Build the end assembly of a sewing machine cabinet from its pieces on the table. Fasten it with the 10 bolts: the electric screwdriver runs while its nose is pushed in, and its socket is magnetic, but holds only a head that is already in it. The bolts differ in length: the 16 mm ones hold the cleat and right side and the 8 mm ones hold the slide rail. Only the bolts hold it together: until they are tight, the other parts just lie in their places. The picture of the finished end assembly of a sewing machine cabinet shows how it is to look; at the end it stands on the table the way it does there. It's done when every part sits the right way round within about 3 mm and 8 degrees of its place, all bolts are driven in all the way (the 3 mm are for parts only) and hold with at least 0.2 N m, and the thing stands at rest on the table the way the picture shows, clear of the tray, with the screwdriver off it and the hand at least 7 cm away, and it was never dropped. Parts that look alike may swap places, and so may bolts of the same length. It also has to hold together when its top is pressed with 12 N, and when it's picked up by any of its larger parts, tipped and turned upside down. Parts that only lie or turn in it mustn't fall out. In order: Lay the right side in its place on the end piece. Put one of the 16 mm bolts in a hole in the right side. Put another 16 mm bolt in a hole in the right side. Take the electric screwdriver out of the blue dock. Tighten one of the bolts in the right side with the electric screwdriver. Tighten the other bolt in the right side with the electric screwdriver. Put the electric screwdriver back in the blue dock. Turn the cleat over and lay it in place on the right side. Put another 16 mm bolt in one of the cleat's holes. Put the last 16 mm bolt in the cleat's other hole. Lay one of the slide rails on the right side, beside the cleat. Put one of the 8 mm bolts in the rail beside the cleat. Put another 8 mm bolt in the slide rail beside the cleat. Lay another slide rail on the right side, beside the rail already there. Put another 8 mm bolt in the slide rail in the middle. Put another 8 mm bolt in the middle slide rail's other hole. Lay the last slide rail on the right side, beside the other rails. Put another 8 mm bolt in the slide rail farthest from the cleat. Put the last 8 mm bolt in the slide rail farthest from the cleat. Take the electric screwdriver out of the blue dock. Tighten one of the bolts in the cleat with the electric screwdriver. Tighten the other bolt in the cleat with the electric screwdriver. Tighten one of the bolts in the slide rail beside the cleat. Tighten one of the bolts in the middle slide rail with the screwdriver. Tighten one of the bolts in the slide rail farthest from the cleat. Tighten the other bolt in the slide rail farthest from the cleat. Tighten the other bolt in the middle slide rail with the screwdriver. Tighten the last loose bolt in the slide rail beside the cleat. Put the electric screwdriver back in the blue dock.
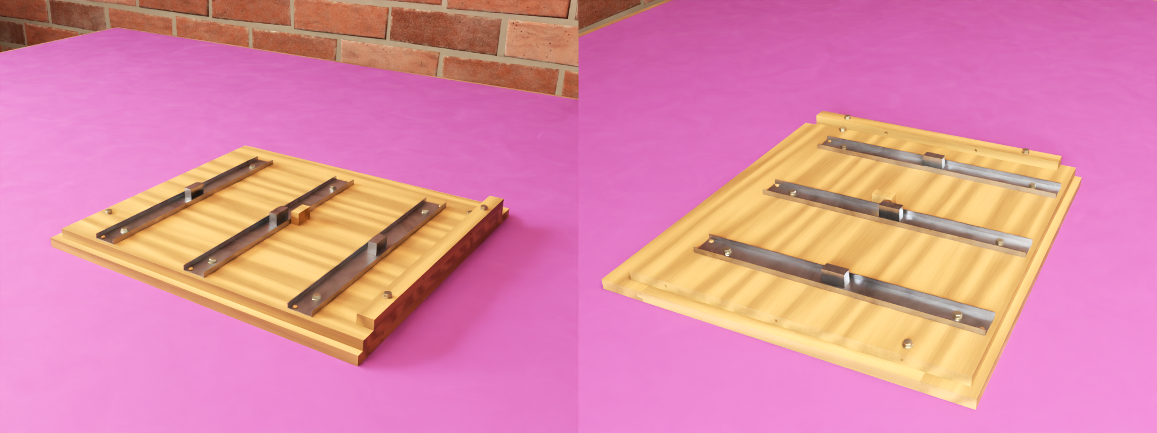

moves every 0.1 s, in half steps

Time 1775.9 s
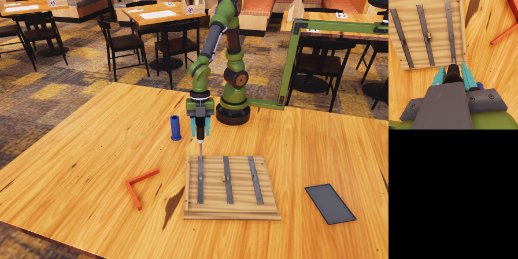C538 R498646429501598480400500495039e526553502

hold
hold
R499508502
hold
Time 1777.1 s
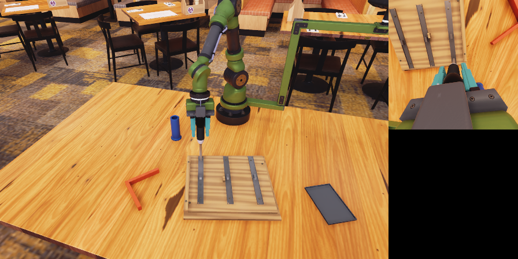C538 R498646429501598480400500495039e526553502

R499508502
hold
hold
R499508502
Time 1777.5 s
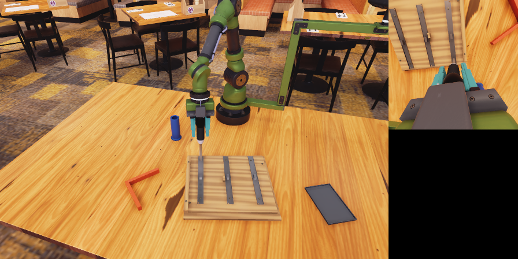C538 R498646429501598480400500495039e526553502

hold
hold
hold
hold
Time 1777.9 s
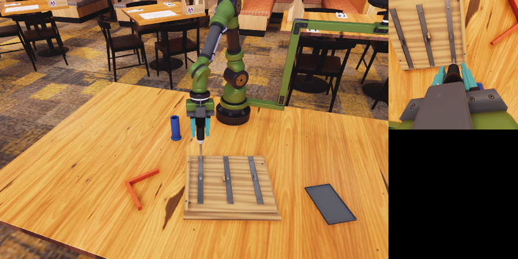C538 R498646429501598480400500495039e526553502

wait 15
R499504502
R499500502
R499498502502496501500
R499496502502492501500
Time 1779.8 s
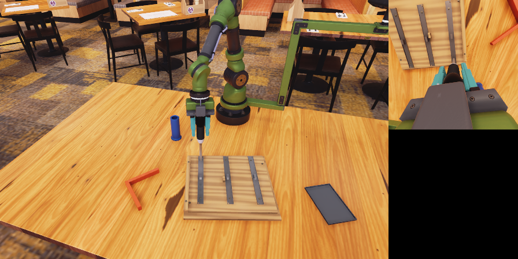C538 R498645429501598480400500493039e526553502

R499494502502492501500
R501490503
R499490502502500501500
hold
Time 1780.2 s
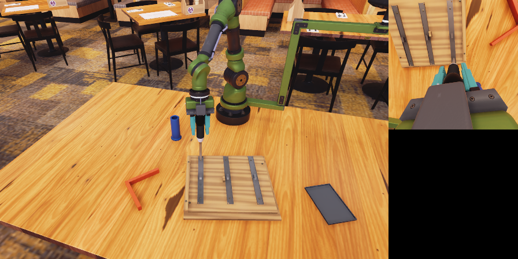C538 R497644429501598481400499491039e527553503

R501498498
hold
hold
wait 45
R500496500
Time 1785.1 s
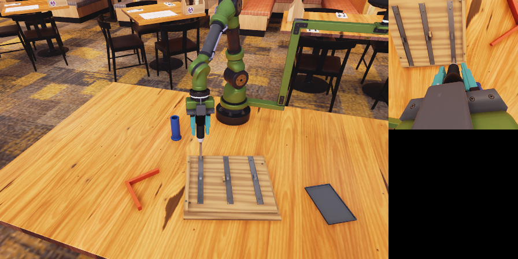C538 R498644429501598481400499491039e527553503

R500494500
R498486503
R494474510
R485458522500502500500
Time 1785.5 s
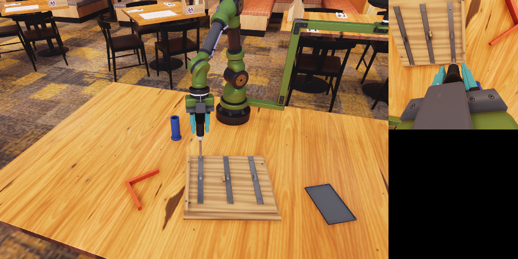C538 R497642430501598481400499491039e529552504

R473444540500504500500
R461434556500506500500
R455432566500506500500
R452434572500508500500
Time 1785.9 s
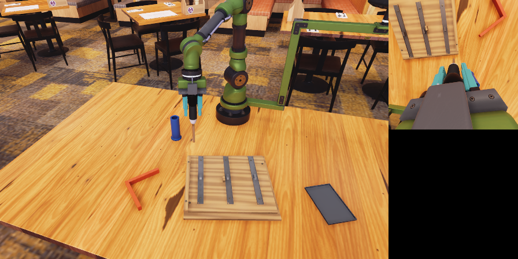C538 R490629441500598480400499494039e538551509

R450440575500508500500
R447446580502508501500e518500517
R442454584502508501500
R443464583500508500500
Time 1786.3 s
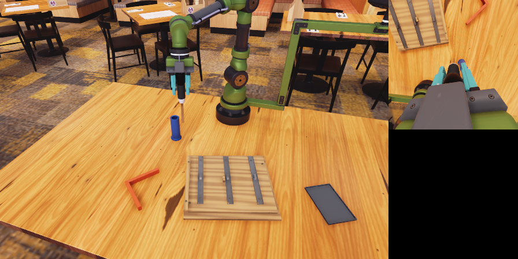C538 R479617457499598480400499500039e543551512

R450476575500508500500
R463488560503506499500
R477502535
R489514515500502500500e492500507
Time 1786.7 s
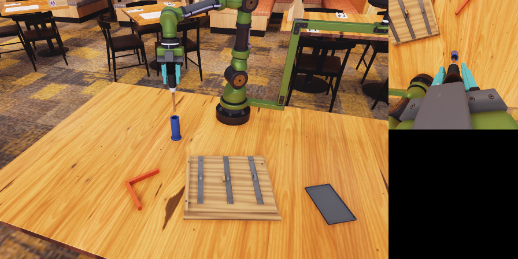C538 R471614470499598481400499504039e542551513

R498520503
R501520498
R500524500
R500532500
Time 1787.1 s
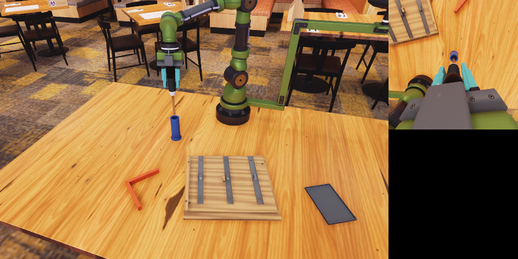C538 R470619470498598481400499505039e541551514

R500546500
R500558500
R500568500
R499570502
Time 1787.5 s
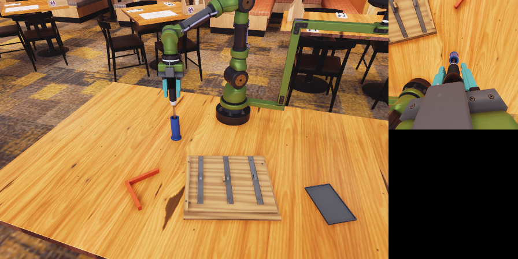C538 R470631470499598481400499505039e538551512

R499564502
R500550500
R500532500
R500516500
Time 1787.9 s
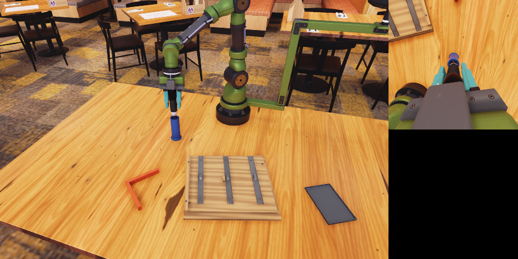C538 R470643470498598481400499505039e534551511

R502506501
hold
R500498500
hold
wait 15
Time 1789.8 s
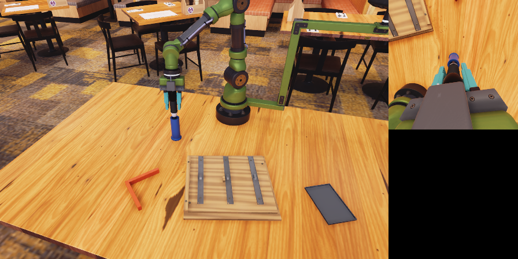C538 R470644470498598481400499505039e534551511

R501504498
R501508498
R501510498
R500508500
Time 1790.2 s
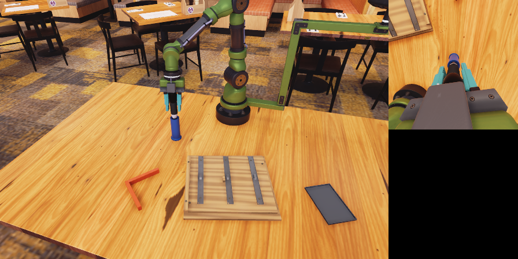C538 R470646470498598481400499505039e533551510

R500508500
R500510500
R500510500
R500508500
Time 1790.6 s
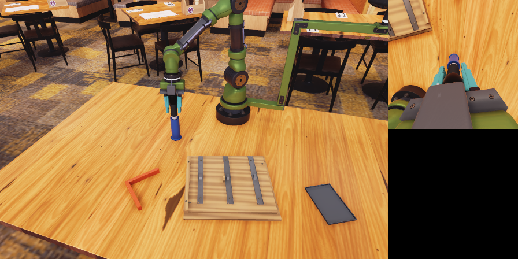C538 R470648470498598481400499505039e532551510

R500504500
hold
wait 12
R500502500500500500517
hold
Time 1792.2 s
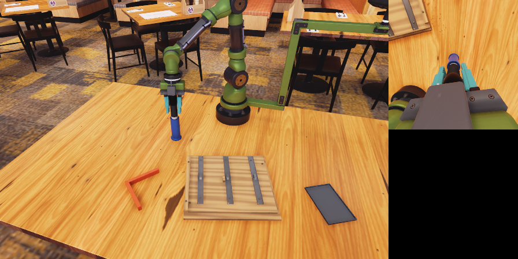C538 R470649470498598481400499505039e531552510

R500500500
hold
hold
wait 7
R500500504
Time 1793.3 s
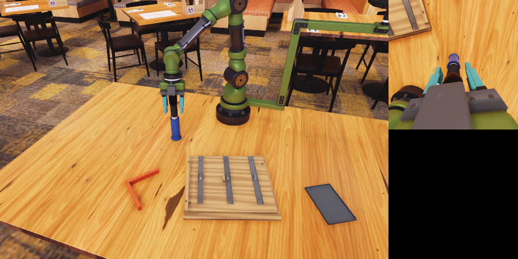C538 R470648470498598481400499505056e531552510

R500500512
R502498524
R502496536
R503496548
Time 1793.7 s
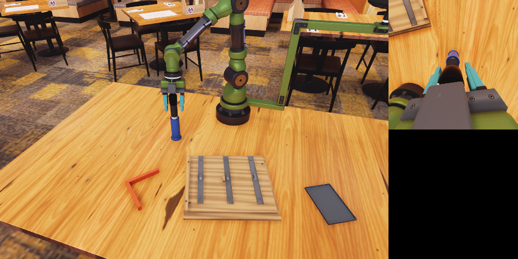C538 R470648475498598481400499505056e533551511

R502496557
R502496557
R504496549
R502496536
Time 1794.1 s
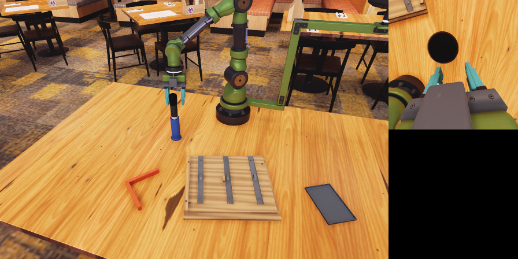C538 R471647486498598481400499505056e537551513

R501498526
R501500514
R500500504500500500500
hold
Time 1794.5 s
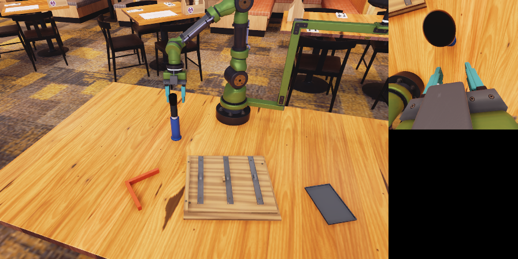C538 R471647490498598481400499505056e538551514

hold
hold
hold
hold
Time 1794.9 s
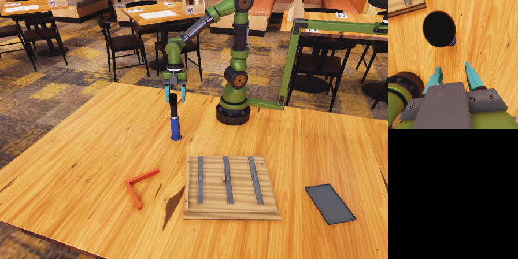C538 R471647490498598481400499505056e538551514

hold
hold
hold
hold
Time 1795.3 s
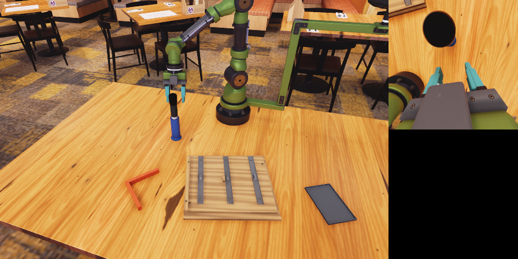C538 R471647490498598481400499505056e538551514

done
